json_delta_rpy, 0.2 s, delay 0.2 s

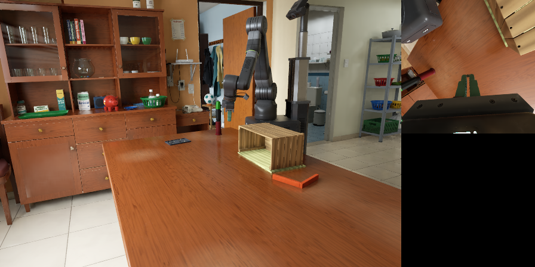R 348 233 939, -3 -37 -93, 20 91 -37, 6. Base. Camera 626 1699 1210, -7 -97 -23, -100 8 -3

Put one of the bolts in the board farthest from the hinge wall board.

{"arm": {"position": {"x": -42.9, "y": 20.1, "z": 7.9}, "rotation": {"roll": 5.3, "pitch": 6.0, "yaw": 6.1}, "grip": 0.00}}
